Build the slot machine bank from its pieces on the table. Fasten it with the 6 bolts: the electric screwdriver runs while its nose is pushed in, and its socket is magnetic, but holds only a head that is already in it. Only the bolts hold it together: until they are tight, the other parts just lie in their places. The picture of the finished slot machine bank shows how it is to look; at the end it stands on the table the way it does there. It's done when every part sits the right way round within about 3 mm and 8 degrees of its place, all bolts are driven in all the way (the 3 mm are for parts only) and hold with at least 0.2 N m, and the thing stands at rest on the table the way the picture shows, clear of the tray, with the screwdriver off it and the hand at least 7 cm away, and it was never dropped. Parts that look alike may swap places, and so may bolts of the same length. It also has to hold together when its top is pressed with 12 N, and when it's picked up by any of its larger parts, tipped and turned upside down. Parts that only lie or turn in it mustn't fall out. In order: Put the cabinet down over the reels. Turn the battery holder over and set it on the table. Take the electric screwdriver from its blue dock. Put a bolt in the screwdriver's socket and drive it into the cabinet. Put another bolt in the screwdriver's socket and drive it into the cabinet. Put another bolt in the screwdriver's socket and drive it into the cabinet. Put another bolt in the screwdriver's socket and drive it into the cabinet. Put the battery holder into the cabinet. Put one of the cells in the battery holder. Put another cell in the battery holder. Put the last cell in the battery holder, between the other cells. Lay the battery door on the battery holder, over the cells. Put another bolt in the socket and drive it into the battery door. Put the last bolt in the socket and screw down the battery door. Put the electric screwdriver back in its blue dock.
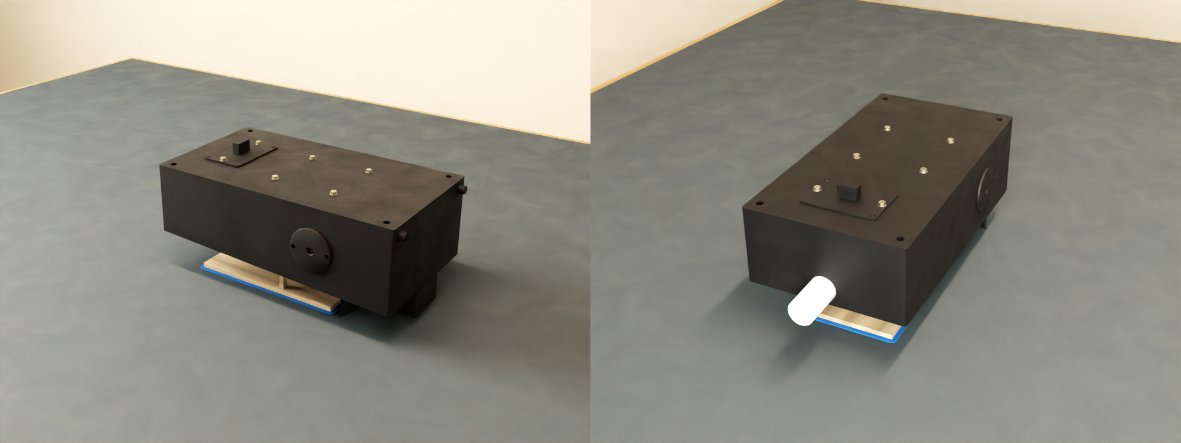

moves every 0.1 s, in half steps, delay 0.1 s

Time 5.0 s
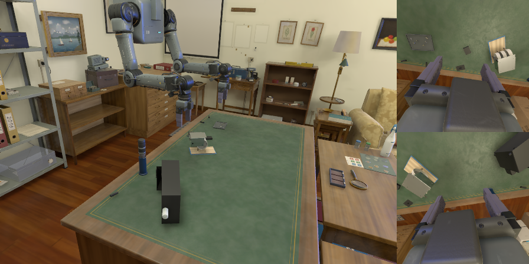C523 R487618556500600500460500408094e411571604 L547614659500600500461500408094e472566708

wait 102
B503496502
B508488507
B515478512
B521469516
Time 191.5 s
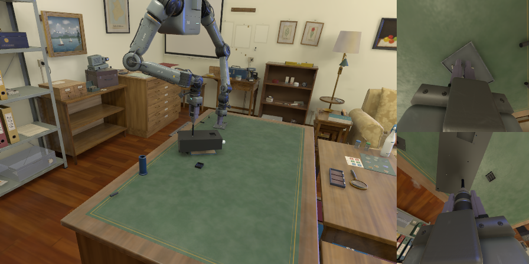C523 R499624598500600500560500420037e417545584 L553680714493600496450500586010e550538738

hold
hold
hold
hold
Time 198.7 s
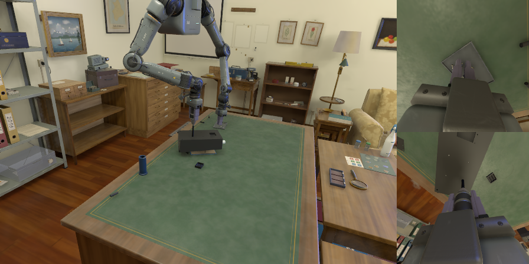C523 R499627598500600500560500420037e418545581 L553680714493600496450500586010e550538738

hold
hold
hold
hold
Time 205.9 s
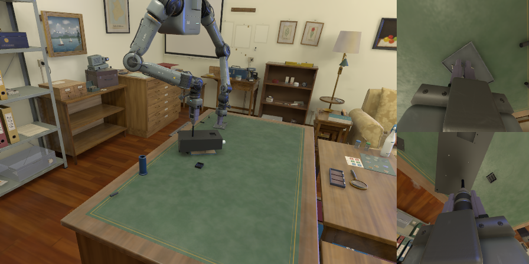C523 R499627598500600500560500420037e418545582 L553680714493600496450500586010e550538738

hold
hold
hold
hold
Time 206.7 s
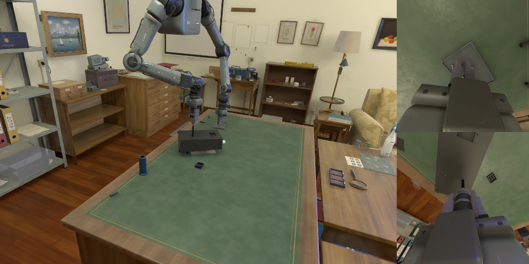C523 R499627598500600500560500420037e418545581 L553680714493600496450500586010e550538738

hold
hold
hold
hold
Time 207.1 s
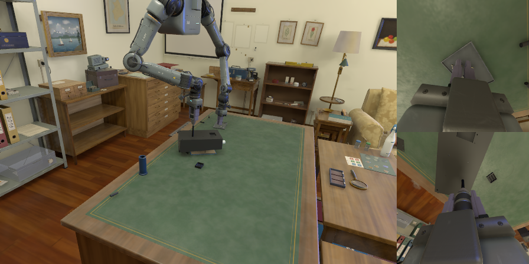C523 R499627598500600500560500420037e418545582 L553680714493600496450500586010e550538738

hold
hold
R499500498 L500508500
R500490500 L500520500499500498500
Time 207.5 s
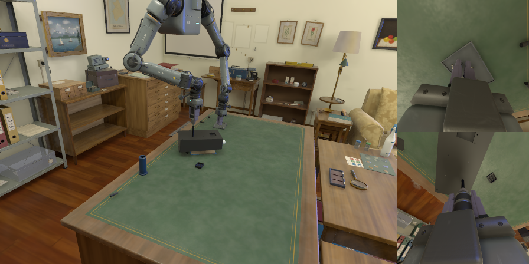C523 R499627598500600500560500420037e418545582 L553680714493600497450499586010e550538738

R499480498 L499524498
R499470498 L501518502500502500500
R500466500 L502510499
R500466504 L501506502
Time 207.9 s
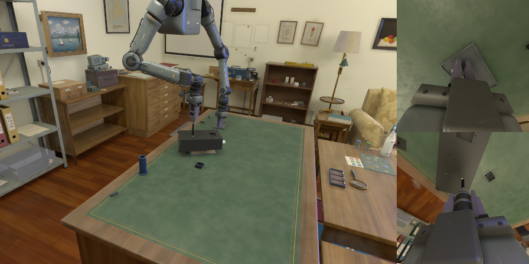C523 R499622598501600500560500420037e416545586 L553684714493600496450500587010e547541734

R500474500 L500506500
L500506500
L500504500
hold
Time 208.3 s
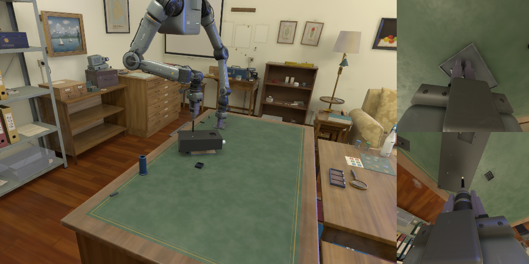C523 R499618598500600500560500420037e415545593 L553685714493600496450500587010e546542732

hold
L500502500500500500490
hold
hold
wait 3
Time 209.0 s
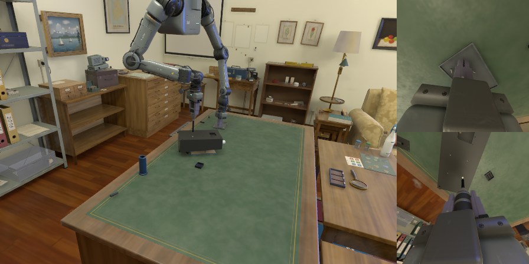C523 R499618598500600500560500420037e415545592 L553685714494600496450500587002e546542732

hold
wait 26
R500494500 L500498500
R500478500 L500482500
R504464505501500497500 L502464499500498500500
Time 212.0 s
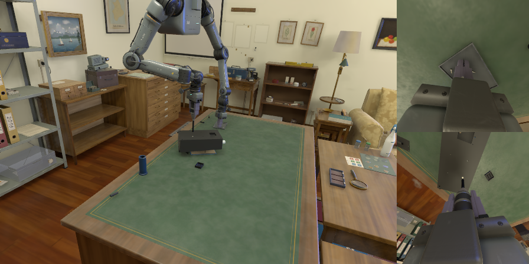C523 R499617598500600500560500420037e415545593 L553685714494600496450500587002e546542732

R521476528509498485500 L506454498501488502500
R541494550517498473500 L509452490502476504500
R553512568524496464500 L513464479502460506500
R558524579528496458500 L518476475505446507500
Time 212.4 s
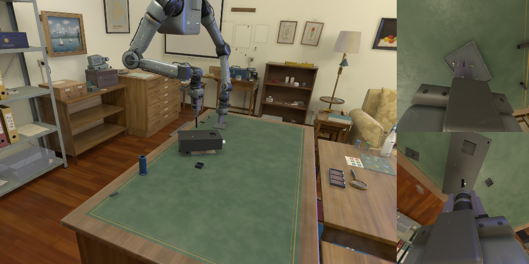C523 R504613604511599506560498420037e413544594 L554676713493600497442499582002e551536742

R554526579527496456500 L514482472505440507500e503500497
R554526579527496456500 L515484474505438507500
R558526579527496456500 L518484477508440508500
R560524579526496454500 L518482475508440508500
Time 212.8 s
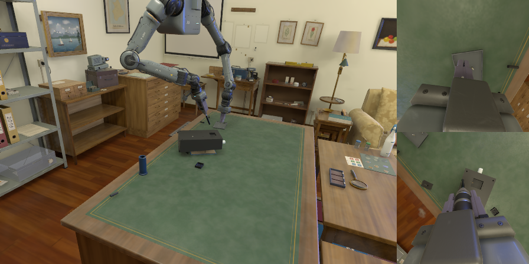C523 R517619621541587526562494421037e414542580 L557671707490599496413493548002e551535742

R559522577526498454500 L517482473508440508500
R556522578525498457500 L515482474508440508500
R554520575523498457500 L519482472509440507500
R549518568522498460500 L519482474509440507500
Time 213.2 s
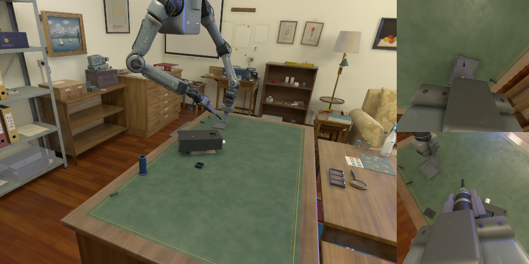C523 R530625638566562541560488421037e420547587 L561667702486599497401486503002e550536741

R534512549516498471500 L518482475509440507500
R519506529508498483500 L516482476509440507500
R508504514505498491500 L517484473511440506500
R506502508504500494500 L517484473512440508500e505506481
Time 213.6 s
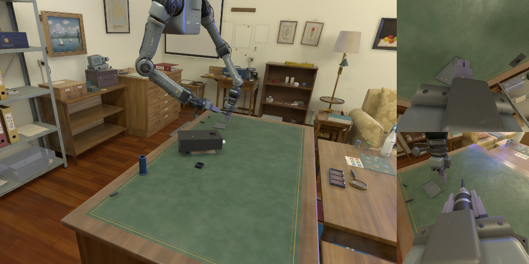C523 R538628650577541548558484420037e430551593 L564662696482598497411482457002e550538739

L517482473512440508500
R502500504501500497500 L519482474511440506500
L517484473514440507500
L517482473514440507500
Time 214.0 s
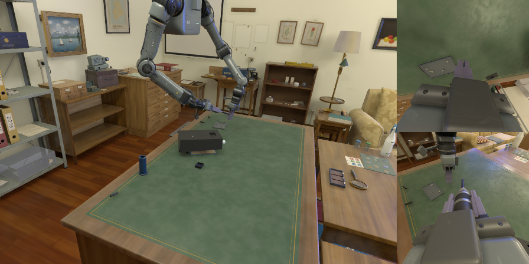C523 R539628651579537549558484420037e431552594 L568659690478598496442484420002e550539734

L519482472514440507500
L518484475516442506500
L517482473516442506500
L517480473516442506500
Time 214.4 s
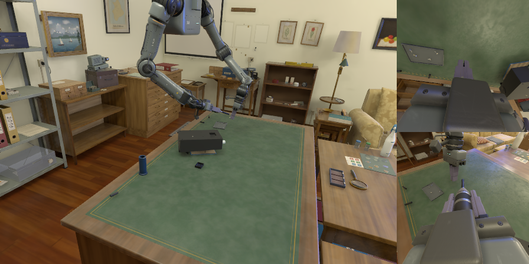C523 R539628651579537549558484420037e431552594 L572655684475597497484493401002e550541728

L518482477517442508500
L518482475517442508500
L509480470516446506500
L498480470515454504500
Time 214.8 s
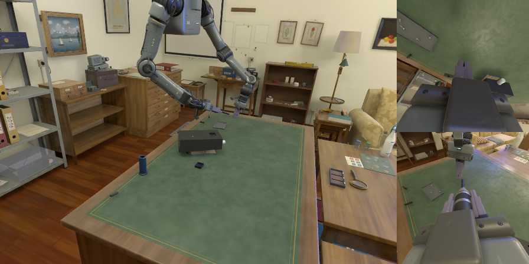C523 R539628651579537549558484420037e431552594 L576650678471596497529506405002e551542721

L488484477510472502500
L482488484
L487492490
L491496495
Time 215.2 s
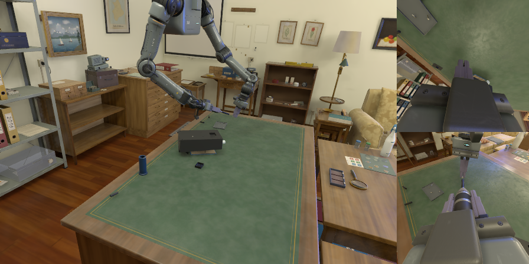C523 R539628651579537549558484420037e431552594 L574647672470595497550513414002e549544719

L495498498
L497500497
hold
hold
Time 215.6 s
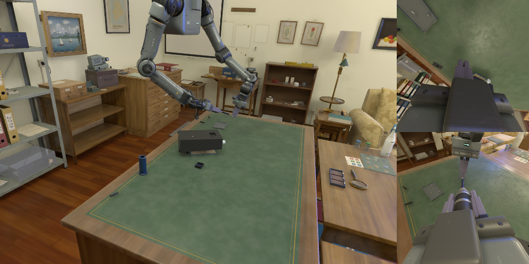C523 R539628651579537549558484420037e431552594 L572646671469595497550513414002e548544720

hold
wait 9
L499498498
L491492493e501498506
L480486489
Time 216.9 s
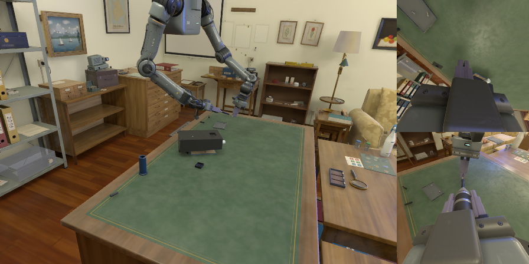C523 R539628651579537549558484420037e431552594 L572646671470595497550513414002e549544720

L478486485
L481488486
L487490490
L491494495
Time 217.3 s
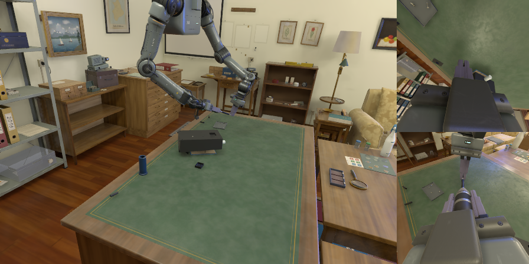C523 R539628651579537549558484420037e432552594 L567643668470595497549513414002e547545721

L494494496
L494496496
L494496496
L493496494
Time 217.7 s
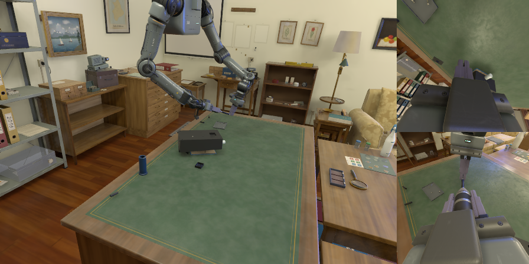C523 R539628651579537549558484420037e431552594 L566642667469595497550513414002e546545722

hold
R502500499 L497500497
hold
hold
